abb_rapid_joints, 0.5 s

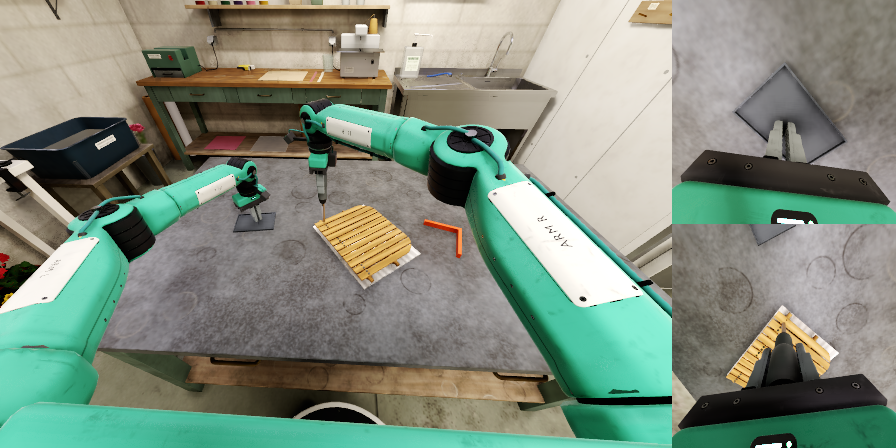R joints 99 -7 -105 41 -72 87 -39, 733 80 197, 1 -1 -100, 100 -7 1, 34. L joints 77 32 -85 52 -97 81 -113, 767 343 17, 0 0 -100, -74 68 0, 6. Torso joints 566. Base. Camera 140 6 601, 72 4 -69, 5 -100 0
T_ROB_R: MoveAbsJ [99.4,-7.4,-104.7,41.4,-72.5,86.5,-38.7], vmax, fine, tool0;
T_ROB_R: g_MoveTo 34.4;
T_ROB_L: MoveAbsJ [77.0,32.1,-85.3,51.6,-97.5,81.1,-112.9], vmax, fine, tool0;
T_ROB_L: g_MoveTo 6.1;
Set_torso [565.7];
Set_base [0.0,0.0,0.0];

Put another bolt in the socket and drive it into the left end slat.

T_ROB_R: MoveAbsJ [99.4,-7.2,-104.5,41.7,-72.3,86.5,-38.6], vmax, fine, tool0;
T_ROB_R: g_MoveTo 24.5;
T_ROB_L: MoveAbsJ [77.4,32.2,-85.2,51.8,-97.3,81.7,-112.9], vmax, fine, tool0;
T_ROB_L: g_MoveTo 21.1;
